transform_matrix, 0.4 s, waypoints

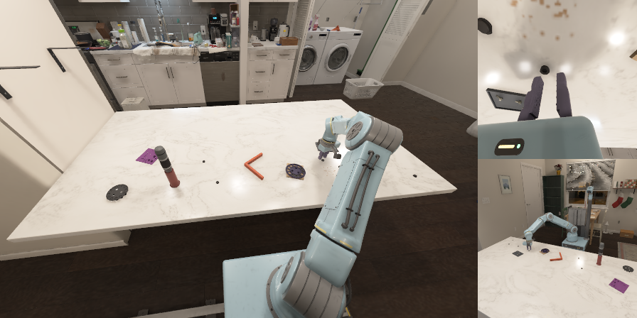R 595 -340 793, -2 -1 -100, -26 97 -1, 23. Base. Camera 21 175 1396, 71 -8 -70, -12 -99 0
matrix: -0.965 -0.261 -0.025 0.595 -0.261 0.965 -0.013 -0.340 0.027 -0.006 -1.000 0.793; gripper: 0.023
base: 0.000 0.000 0.000

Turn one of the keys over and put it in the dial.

matrix: -0.795 -0.457 -0.399 0.594 -0.407 0.889 -0.208 -0.337 0.450 -0.003 -0.893 0.799
